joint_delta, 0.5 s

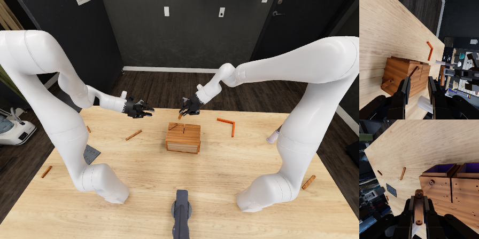R joints 10 24 -15 103 -42 46 -10, 448 12 1007, 0 62 -79, -26 -76 -60, 13. L joints -12 23 14 125 -68 71 55, 442 209 1001, 24 -81 -54, 18 -51 84, 30. Camera -83 4 1581, 64 4 -77, 6 -100 0

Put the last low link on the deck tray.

R633486580470631515240487 L500509573387677467318499
